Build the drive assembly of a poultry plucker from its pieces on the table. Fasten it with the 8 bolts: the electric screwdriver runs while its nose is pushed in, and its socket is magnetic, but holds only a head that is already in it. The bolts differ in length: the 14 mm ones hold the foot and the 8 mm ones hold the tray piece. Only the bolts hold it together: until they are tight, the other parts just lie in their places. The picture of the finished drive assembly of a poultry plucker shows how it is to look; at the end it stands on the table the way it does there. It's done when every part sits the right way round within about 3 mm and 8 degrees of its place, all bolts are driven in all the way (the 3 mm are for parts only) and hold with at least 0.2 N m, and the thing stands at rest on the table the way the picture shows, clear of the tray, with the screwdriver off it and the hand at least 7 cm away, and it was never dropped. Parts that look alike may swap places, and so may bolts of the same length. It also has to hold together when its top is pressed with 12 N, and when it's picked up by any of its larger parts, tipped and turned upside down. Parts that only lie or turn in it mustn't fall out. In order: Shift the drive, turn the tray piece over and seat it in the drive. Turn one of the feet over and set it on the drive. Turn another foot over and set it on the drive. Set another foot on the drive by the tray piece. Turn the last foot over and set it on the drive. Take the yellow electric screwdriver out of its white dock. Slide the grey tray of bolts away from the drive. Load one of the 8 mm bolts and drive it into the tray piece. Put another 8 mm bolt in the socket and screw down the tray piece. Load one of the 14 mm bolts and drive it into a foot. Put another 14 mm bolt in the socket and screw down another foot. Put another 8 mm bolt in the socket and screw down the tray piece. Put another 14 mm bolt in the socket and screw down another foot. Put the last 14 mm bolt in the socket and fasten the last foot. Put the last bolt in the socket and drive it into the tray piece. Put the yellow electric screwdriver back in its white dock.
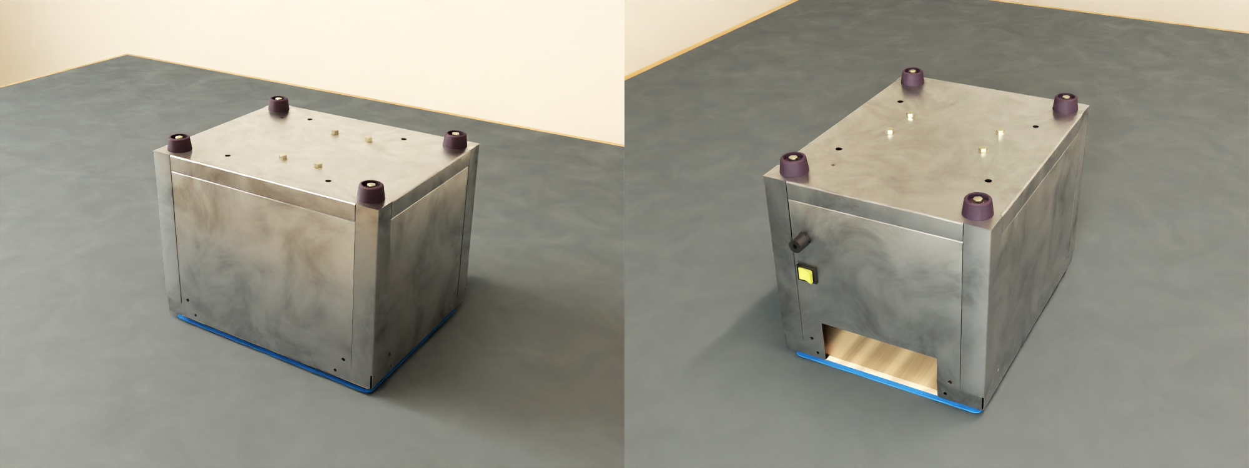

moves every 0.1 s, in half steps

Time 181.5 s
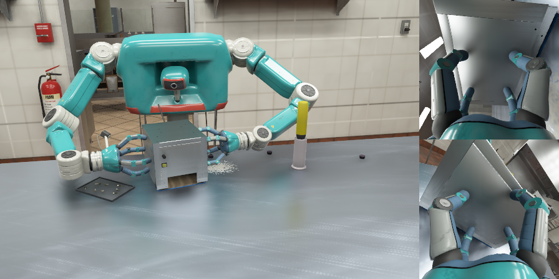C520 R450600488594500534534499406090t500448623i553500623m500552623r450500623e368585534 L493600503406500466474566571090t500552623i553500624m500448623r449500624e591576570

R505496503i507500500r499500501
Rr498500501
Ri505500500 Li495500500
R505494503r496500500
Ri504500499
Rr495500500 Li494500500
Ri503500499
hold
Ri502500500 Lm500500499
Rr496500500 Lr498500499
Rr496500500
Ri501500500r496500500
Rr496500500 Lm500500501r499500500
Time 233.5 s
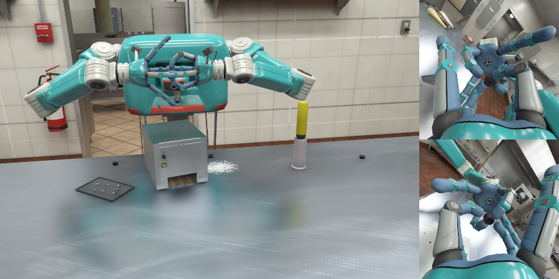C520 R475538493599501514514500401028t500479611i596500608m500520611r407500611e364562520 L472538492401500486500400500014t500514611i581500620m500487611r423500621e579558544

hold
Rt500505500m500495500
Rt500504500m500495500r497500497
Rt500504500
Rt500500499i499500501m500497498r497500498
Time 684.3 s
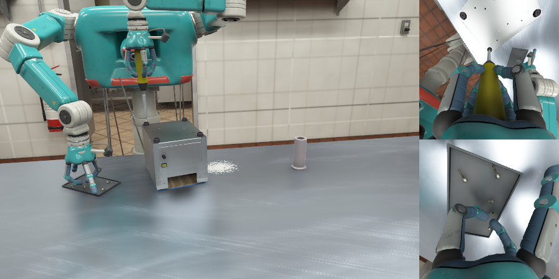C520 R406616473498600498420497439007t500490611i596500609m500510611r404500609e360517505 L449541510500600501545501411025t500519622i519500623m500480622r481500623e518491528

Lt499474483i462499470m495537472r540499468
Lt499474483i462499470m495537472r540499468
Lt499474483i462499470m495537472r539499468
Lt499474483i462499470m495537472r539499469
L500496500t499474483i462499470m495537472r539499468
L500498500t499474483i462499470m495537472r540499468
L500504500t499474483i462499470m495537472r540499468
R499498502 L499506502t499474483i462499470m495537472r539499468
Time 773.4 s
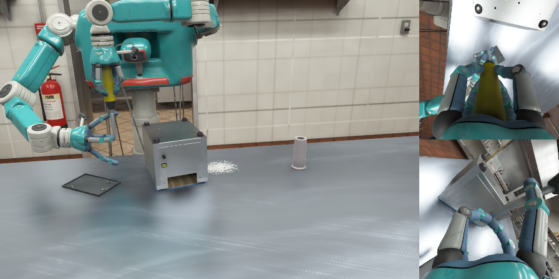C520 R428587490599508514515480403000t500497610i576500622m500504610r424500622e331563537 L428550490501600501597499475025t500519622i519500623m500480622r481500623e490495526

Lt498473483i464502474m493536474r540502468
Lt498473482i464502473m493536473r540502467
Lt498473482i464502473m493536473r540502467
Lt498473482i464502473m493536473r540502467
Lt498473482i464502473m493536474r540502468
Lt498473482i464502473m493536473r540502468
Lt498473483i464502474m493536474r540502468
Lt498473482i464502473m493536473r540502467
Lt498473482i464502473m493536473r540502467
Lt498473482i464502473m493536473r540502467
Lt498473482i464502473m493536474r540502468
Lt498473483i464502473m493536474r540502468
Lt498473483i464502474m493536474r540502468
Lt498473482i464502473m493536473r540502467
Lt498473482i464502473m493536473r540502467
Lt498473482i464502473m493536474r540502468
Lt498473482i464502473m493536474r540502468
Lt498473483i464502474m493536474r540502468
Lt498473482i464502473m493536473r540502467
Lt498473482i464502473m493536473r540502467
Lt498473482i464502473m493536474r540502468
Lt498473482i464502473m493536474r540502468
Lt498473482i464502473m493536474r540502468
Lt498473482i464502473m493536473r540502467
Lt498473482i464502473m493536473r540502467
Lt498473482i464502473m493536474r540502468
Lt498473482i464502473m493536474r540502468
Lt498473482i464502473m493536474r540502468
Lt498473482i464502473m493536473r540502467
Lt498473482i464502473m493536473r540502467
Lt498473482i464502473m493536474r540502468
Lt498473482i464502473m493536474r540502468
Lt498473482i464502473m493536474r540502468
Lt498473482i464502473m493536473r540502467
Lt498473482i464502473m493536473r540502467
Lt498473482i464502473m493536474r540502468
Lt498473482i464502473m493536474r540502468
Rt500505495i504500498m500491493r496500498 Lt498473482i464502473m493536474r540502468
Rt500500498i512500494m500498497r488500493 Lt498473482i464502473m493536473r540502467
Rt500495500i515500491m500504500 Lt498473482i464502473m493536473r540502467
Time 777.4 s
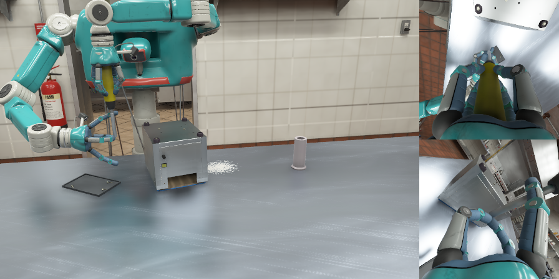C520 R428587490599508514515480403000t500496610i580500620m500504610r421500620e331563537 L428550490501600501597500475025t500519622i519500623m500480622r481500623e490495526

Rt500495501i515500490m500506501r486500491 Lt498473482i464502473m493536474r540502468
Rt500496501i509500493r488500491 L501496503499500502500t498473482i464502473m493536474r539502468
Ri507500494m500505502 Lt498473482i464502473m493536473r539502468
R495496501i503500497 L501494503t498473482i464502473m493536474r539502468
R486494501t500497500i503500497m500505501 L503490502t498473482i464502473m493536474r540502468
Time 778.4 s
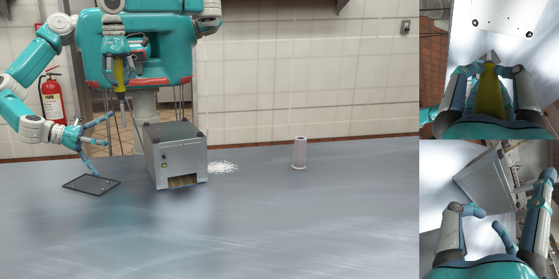C520 R422591485593534515527464411020t500484611i592500612m500516611r404500609e327554530 L438542490500600500597500475025t500519622i519500623m500480622r481500623e501490526

R502532462445474567500i505500495 L591474501t498473482i464502473m493536474r540502468
R505536461447468568500 L595490502t498473482i464502473m493536473r539502468
R506540464450462570500 L589498503t498473482i464502473m493536473r539502468
R506542466458456573500i503500497 L566506503t498473482i464502473m493536474r540502468
R505542468464452574500i503500497e619448451 L540514503t498473482i464502473m493536474r540502468
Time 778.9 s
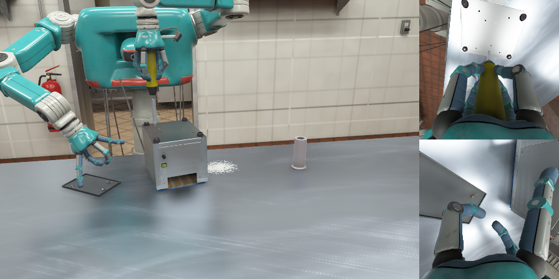C520 R423602475554584510572460443020t500483611i593500611m500516611r404500609e343535512 L460540490500600500597500475025t500519622i519500623m500480622r481500623e521490530

R503544472471454567500 L518516502t498473482i464502473m493536473r540502468
R503542476479460557500 L506512501t498473482i464502473m493536473r539502468
R505540484487472541500 Lt498473482i464502473m493536473r539502468
R504538493493484524500 L498496503t498473482i464502473m493536474r540502468
R500532500497492512500 Lt498473482i464502473m493536474r540502468
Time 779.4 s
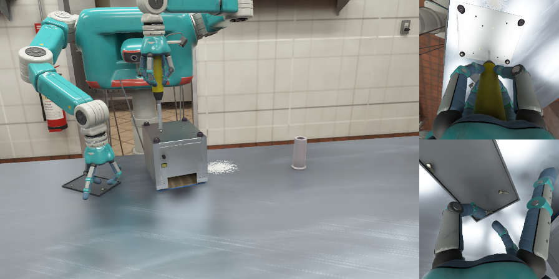C520 R423616468502600501598498480020t500483611i593500612m500516611r404500609e370533509 L464544490500600500597500475025t500519622i519500623m500480622r481500623e524492530

R499522502 Lt498473482i464502473m493536473r540502468
R498510503 Lt498473482i464502473m493536473r539502468
R498502503 Lt498473482i464502473m493536473r539502468
R495498501 Lt498473482i464502473m493536473r540502468
R492498502 Lt498473482i464502473m493536474r540502468
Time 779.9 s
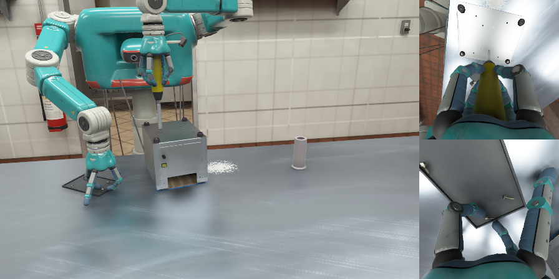C520 R422619468500600501598500481021t500483611i593500612m500517611r404500609e372535510 L463544490500600500597500475025t500519622i519500623m500480622r481500623e523492530

R489496503 Lt498473482i464502473m493536473r540502468
R486496503 Lt498473482i464502473m493536473r539502468
R485498502 Lt498473482i464502473m493536473r539502468
R485498502m500494497 Lt498473482i464502473m493536473r540502468
R482500503 Lt498473482i464502473m493536474r540502468
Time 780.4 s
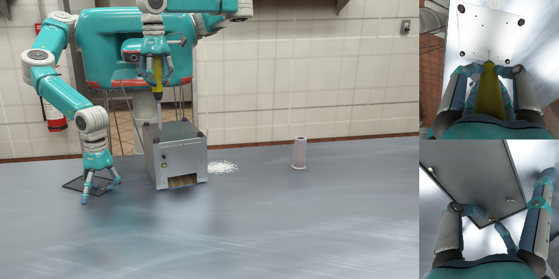C520 R420619468500600501598500481027t500483611i593500612m500523614r404500609e369534510 L463544490500600500597500475025t500519622i519500623m500480622r481500623e523492530

R480502502m500490496 Lt498473482i464502473m493536473r540502468
R479502504m500487495 Lt498473482i464502473m493536473r539502468
R479502504m500485493 Lt498473482i464502473m493536473r539502468
R480500502m500482492 Lt498473482i464502473m493536473r540502468
R482494503m500480490 Lt498473482i464502473m493536474r540502468
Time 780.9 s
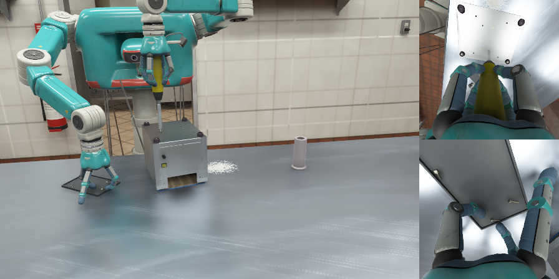C520 R418619468501600501598499481030t500483611i593500612m500526615r404500609e366534509 L464544490500600500597500475025t500519622i519500623m500480622r481500623e523492530

R486484503m500479489e489484495 Lt498473482i464502473m493536473r540502468
R491474504m500479488 Lt498473482i464502473m493536473r539502468
R501472503m500497498 Lt498473482i464502473m493536473r539502468
R501480503m500507504 Lt498473482i464502473m493536473r540502468
R502486501m500510506 Lt498473482i464502473m493536474r540502468
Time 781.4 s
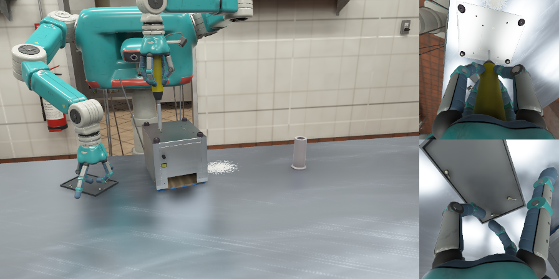C520 R417614469500600501598500481013t500483611i593500612m500510607r404500609e364530508 L463544490500600500597500475025t500519622i519500623m500480622r481500623e523492530

Lt498473482i464502473m493536473r540502468
Lt498473482i464502473m493536473r539502468
Lt498473482i464502473m493536473r539502468
R499498502 Lt498473482i464502473m493536473r540502468
Lt498473482i464502473m493536474r540502468
Lt498473482i464502473m493536473r540502468
Lt498473482i464502473m493536473r539502468
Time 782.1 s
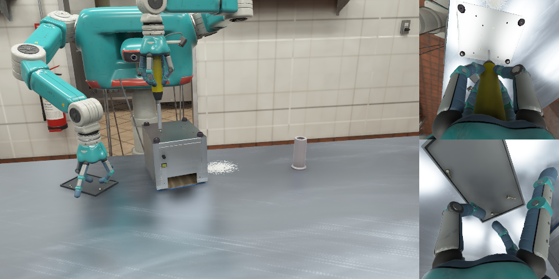C520 R417614469500600501598500481020t500483611i593500612m500516611r404500609e364530508 L463544490500600500597500475025t500519622i519500623m500480622r481500623e523492530

Lt498473482i464502473m493536473r539502468
Lt498473482i464502473m493536473r540502468
Lt498473482i464502473m493536474r540502468
Lt498473482i464502473m493536473r540502468
Lt498473482i464502473m493536473r539502468
Lt498473482i464502473m493536473r539502468
Lt498473482i464502473m493536473r540502468
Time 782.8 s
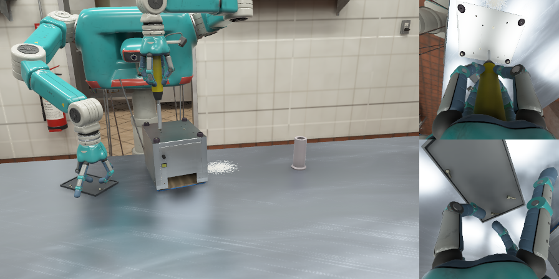C520 R417614469500600501598500481020t500483611i593500612m500516611r404500609e364530508 L463544490500600500597500475025t500519622i519500623m500480622r481500623e523492530

Lt498473482i465502473m493536474r540502468
Lt498473482i465502473m493536473r540502468
Lt498473482i464502473m493536473r539502468
Lt498473482i464502473m493536473r540502468
Lt498473482i464502473m493536473r540502468
Lt498473482i465502473m493536473r540502468
Lt498473482i465502473m493536473r539502468
Lt498473482i464502473m493536473r539502468
Lt498473482i464502473m493536474r540502468
Lt498473482i465502473m493536474r540502468
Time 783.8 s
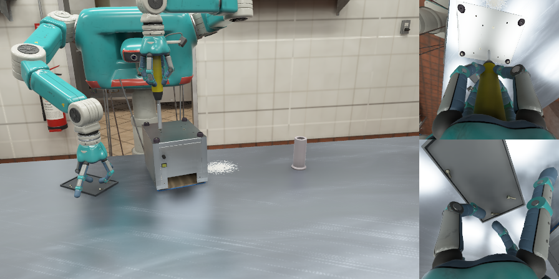C520 R417614469500600501598500481020t500483611i593500612m500516611r404500609e364530508 L463544490500600500597500475025t500519622i519500623m500480622r481500623e523492530

Lt498473482i465502473m493536473r540502468
Lt498473482i465502473m493536473r539502468
Lt498473482i464502473m493536473r540502468
Lt498473482i465502473m493536473r540502468
Lt498473482i465502473m493536473r540502468
Lt498473482i465502473m493536473r539502468
Lt498473482i465502473m493536473r540502468
Lt498473482i465502473m493536473r540502468
Lt498473482i465502473m493536473r540502468
Lt498473482i465502473m493536473r540502468
Lt498473482i465502473m493536473r540502468
Lt498473482i465502473m493536473r540502468
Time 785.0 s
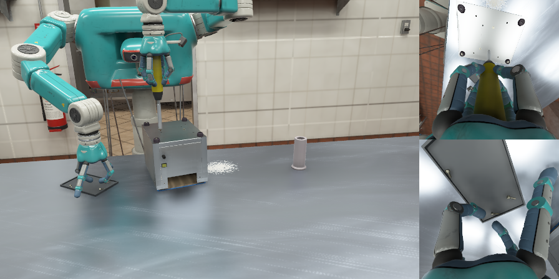C520 R417614469500600501598500481020t500483611i593500612m500516611r404500609e364530508 L463544490500600500597500475025t500519622i519500623m500480622r481500623e523492530

Lt498473482i465502473m493536473r540502468
Lt498473482i465502473m493536473r540502468
Lt498473482i465502473m493536473r540502468
Lt498473482i465502473m493536473r540502468
Lt498473482i465502473m493536473r540502468
Lt498473482i465502473m493536473r540502468
Lt498473482i465502473m493536473r540502468
Lt498473482i465502473m493536473r540502468
Lt498473482i465502473m493536473r540502468
Lt498473482i465502473m493536473r540502468
Lt498473482i465502473m493536473r540502468
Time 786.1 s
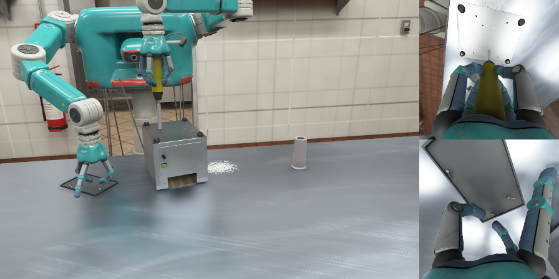C520 R417614469500600501598500481020t500483611i593500612m500516611r404500609e364530508 L463544490500600500597500475025t500519622i519500623m500480622r481500623e523492530

Lt498473482i465502473m493536473r540502468
Lt498473482i465502473m493536473r540502468
Lt498473482i465502473m493536473r540502468
Lt498473482i465502473m493536473r540502468
Lt498473482i465502473m493536473r540502468
Lt498473482i465502473m493536473r540502468
Lt498473482i465502473m493536473r540502468
Lt498473482i465502473m493536473r540502468
Lt498473482i465502473m493536473r540502468
Lt498473482i465502473m493536473r540502468
Lt498473482i465502473m493536473r540502468
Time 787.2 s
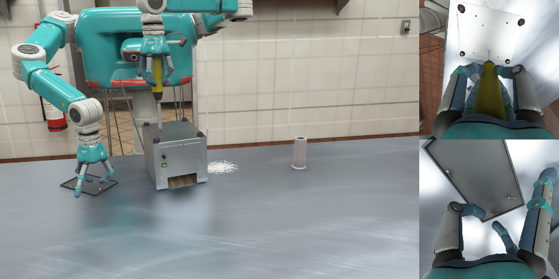C520 R417614469500600501598500481020t500483611i593500612m500516611r404500609e364530508 L463544490500600500597500475025t500519622i519500623m500480622r481500623e523492530

Lt498473482i465502473m493536473r540502468
Lt498473482i465502473m493536473r540502468
Lt498473482i465502473m493536473r540502468
Lt498473482i465502473m493536473r540502468
Lt498473482i465502473m493536473r540502468
Lt498473482i465502473m493536473r540502468
Lt498473482i465502473m493536473r540502468
Lt498473482i465502473m493536473r540502468
Lt498473482i465502473m493536473r540502468
Lt498473482i465502473m493536473r540502468
Lt498473482i465502473m493536473r540502468
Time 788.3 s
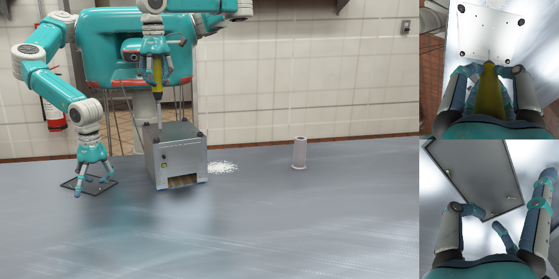C520 R417614469500600501598500481020t500483611i593500612m500516611r404500609e364530508 L463544490500600500597500475025t500519622i519500623m500480622r481500623e523492530

Lt498473482i465502473m493536473r540502468
Lt498473482i465502473m493536473r540502468
Lt498473482i465502473m493536473r540502468
Lt498473482i465502473m493536473r540502468
Lt498473482i465502473m493536473r540502468
Lt498473482i465502473m493536473r540502468
Lt498473482i465502473m493536473r540502468
Lt498473482i465502473m493536473r540502468
Lt498473482i465502473m493536473r540502468
Lt498473482i465502473m493536473r540502468
Lt498473482i465502473m493536473r540502468
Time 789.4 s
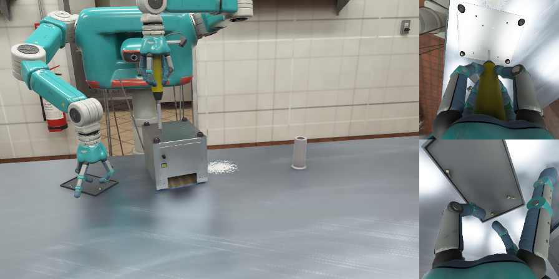C520 R417614469500600501598500481020t500483611i593500612m500516611r404500609e364530508 L463544490500600500597500475025t500519622i519500623m500480622r481500623e523492530

Lt498473482i465502473m493536473r540502468
Lt498473482i465502473m493536473r540502468
Lt498473482i465502473m493536473r540502468
R501496503500496500500t500505500m500496500 L501498503t498473482i465502473m493536473r540502468
R502496504500484500500 L502504504t498473482i465502473m493536473r540502468
R503494507500468500500t500505500m500495500 L502508504t498473482i465502473m493536473r540502468
